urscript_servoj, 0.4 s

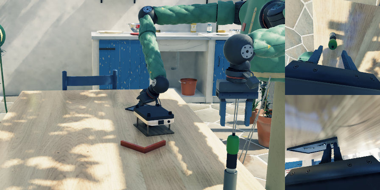R joints 90 16 -130 108 51 -91 -27, 694 -80 20, 48 -52 -71, 73 68 0, 9. L joints 58 98 -68 88 94 -80 -105, 534 906 247, -1 0 -100, 99 -10 -1, 60. Torso joints 723. Camera 951 1983 593, -13 -96 -24, -99 13 2
servoj([1.5674, 0.2829, -2.2734, 1.8796, 0.8816, -1.5846, -0.4772]) # right
rq_move(234) # right
servoj([1.0076, 1.7036, -1.1836, 1.5343, 1.6435, -1.3967, -1.8346]) # left
rq_move(117) # left
set_torso([0.723])

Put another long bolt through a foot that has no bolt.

servoj([1.5660, 0.2840, -2.2746, 1.8771, 0.8794, -1.5817, -0.4780]) # right
rq_move(233) # right
servoj([1.0078, 1.7044, -1.1838, 1.5357, 1.6425, -1.3953, -1.8337]) # left
